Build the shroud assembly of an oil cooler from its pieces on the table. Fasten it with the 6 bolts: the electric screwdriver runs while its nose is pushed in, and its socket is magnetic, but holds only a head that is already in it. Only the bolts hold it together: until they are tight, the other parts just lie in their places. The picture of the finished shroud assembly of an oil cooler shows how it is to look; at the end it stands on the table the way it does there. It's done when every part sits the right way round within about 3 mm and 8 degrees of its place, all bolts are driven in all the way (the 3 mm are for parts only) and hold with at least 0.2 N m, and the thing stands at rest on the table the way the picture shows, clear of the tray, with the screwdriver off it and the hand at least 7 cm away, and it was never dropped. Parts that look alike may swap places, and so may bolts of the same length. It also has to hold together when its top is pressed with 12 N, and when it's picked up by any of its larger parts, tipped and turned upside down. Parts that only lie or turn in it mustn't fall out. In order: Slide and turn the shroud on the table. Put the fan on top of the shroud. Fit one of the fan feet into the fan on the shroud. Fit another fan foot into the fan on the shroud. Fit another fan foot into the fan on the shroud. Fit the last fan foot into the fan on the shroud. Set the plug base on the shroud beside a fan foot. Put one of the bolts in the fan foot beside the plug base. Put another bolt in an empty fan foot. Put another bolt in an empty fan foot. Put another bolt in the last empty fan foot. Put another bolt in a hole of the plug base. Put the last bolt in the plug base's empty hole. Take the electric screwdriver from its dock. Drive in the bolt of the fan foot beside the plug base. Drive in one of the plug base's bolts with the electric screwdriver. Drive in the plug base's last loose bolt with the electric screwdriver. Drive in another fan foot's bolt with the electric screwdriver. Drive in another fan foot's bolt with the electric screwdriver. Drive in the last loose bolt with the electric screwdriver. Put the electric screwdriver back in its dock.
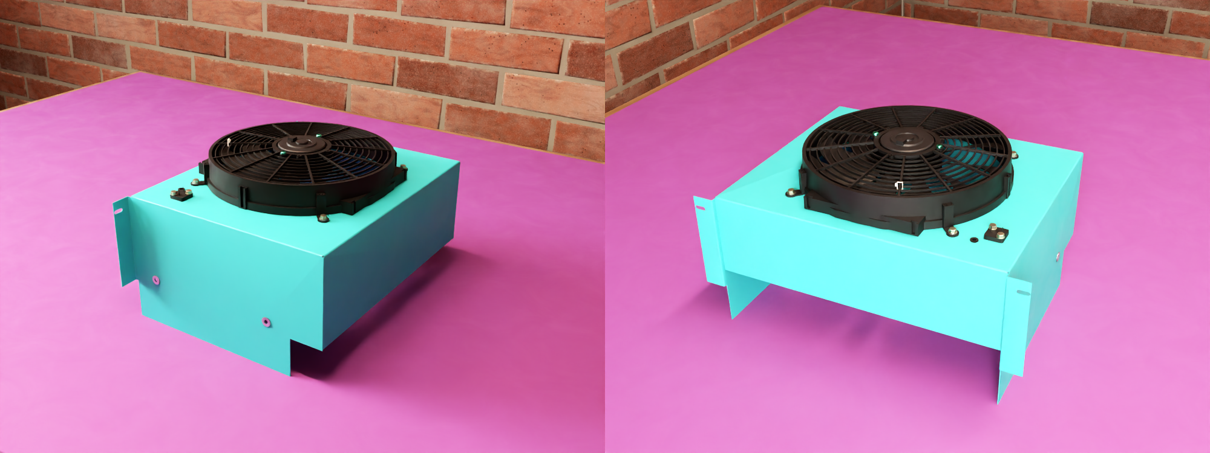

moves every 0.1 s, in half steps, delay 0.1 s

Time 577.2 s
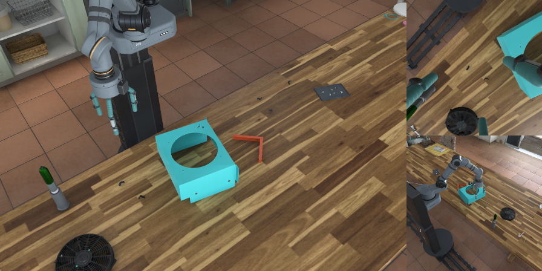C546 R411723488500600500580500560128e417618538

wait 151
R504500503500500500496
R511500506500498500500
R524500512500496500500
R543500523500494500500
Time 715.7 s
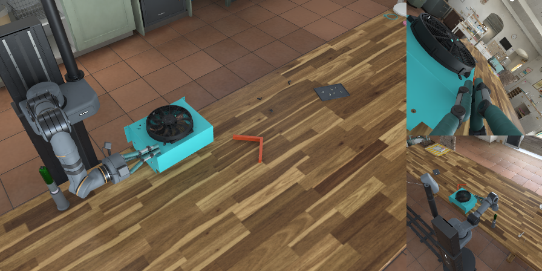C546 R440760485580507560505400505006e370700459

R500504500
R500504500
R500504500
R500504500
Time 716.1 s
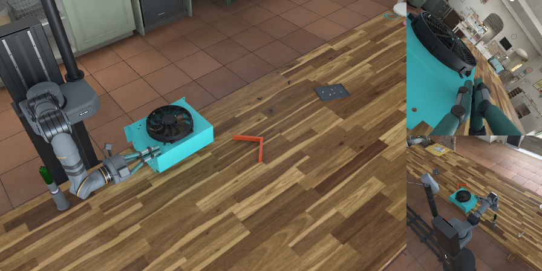C546 R440761485580507560505400505006e370701459

R500500500
hold
hold
hold
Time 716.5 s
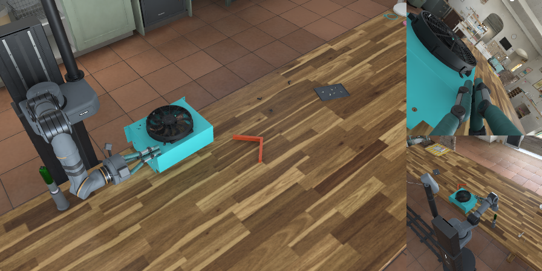C546 R440761485580507560506400505006e370701459

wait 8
R500500498500500500515
R500500498500500500509
R500500500
hold
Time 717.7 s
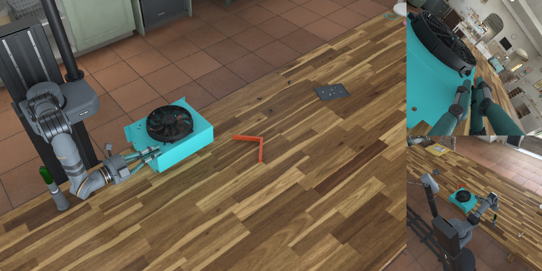C546 R440761485580507560505400505015e370701459

R500498500
R500492500
R500482500
R500470502
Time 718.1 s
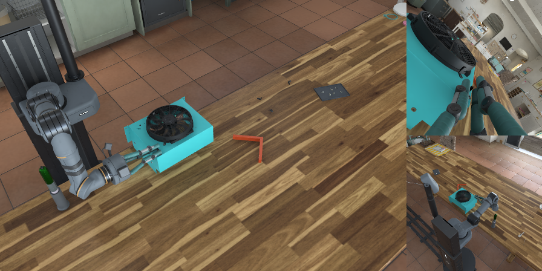C546 R440760485580507560505400505015e370700459

R500466502501502508503
R500476500499506530500
R500488500499512548500
R500496502497514556500
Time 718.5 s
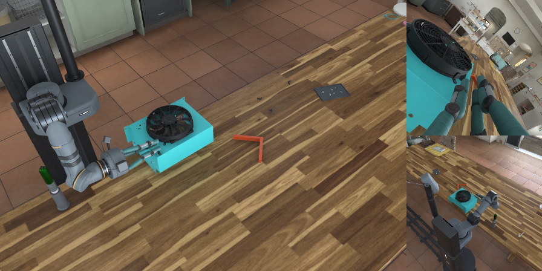C546 R440754485580516558516401505018e367690464

R500498500497514558500
R498498498497516558500
R496498499497516558500
R496498499497516558500
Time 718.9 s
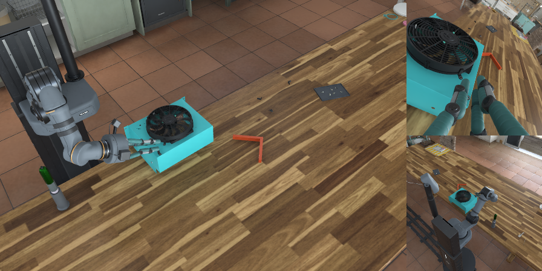C546 R440754485572550548556417503018e364673481

R496498497495518558500
R497498495490526553500
R498498498484532548500
R498496500482532548500
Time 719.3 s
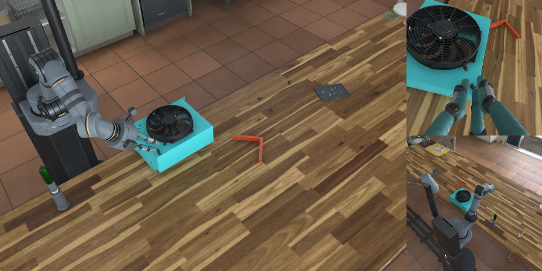C546 R439753484551578536585447495018e366667496

R498498500482532548500
R496498499480534548500
R494498501480532548500
R492498499483530544500
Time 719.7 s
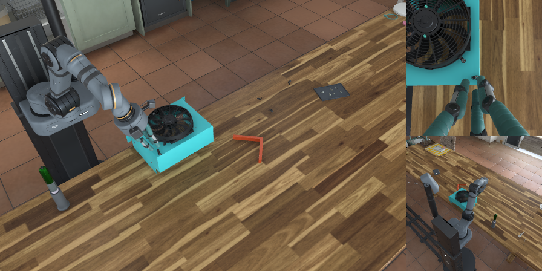C546 R439752483527595514595477478018e374665508

R494500497486526536500
R496500499490518525500
R496500501496510514500
R498502502499504506500
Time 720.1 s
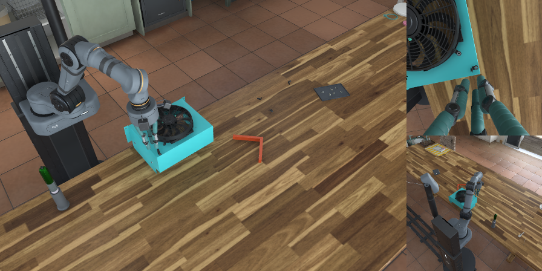C546 R438751483503600500592497461018e385669512

hold
R500502502
hold
hold
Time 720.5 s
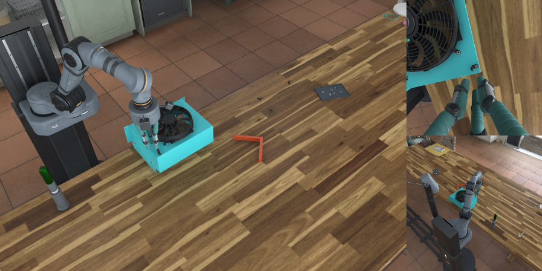C546 R438751483500600500591500460018e386669512

hold
hold
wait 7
R505508505
R511520508500502502500
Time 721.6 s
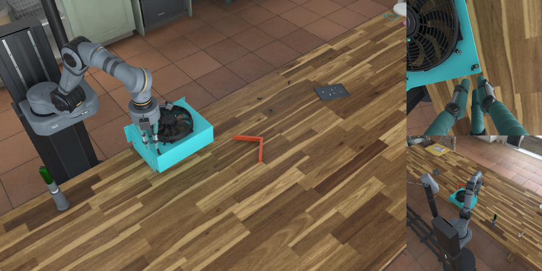C546 R438751483500600500591500460018e386669512

R515532510500504502500
R515538508500504500500
R509530505
R502518502
